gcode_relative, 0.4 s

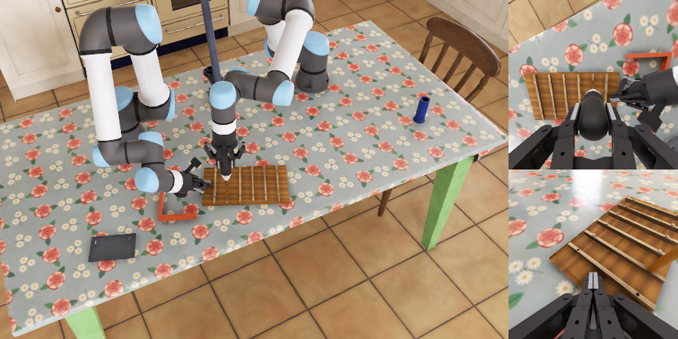R 439 -238 792, -21 74 -64, 96 28 1, 0. L 517 -180 954, 2 -4 -100, -40 -92 3, 36. Camera 1603 -565 2151, -62 28 -73, 42 91 -1

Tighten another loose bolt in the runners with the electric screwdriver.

T2 G91 G1 X0.1 Y-0.2 Z-1.9 A0.0 B0.0 C0.0 S27.0
